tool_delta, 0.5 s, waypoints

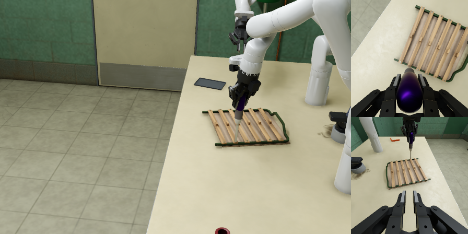R 326 635 1847, -10 56 -83, -99 0 12, 15. L 261 684 1380, -10 98 19, 86 -1 51, 36. Camera 884, 1 48 88, 100 -3 0

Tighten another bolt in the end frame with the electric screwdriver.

L498500504500500500464
